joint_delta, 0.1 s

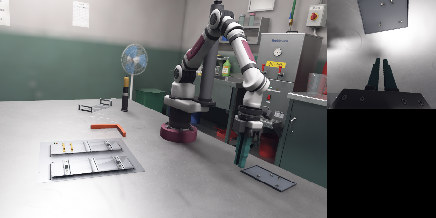R joints -79 40 98 -17 48 81, 92 420 72, 5 0 -100, 20 98 1, 10. Camera 711 862 376, -57 -79 -22, -82 56 10

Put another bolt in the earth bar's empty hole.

R442508502526493585500
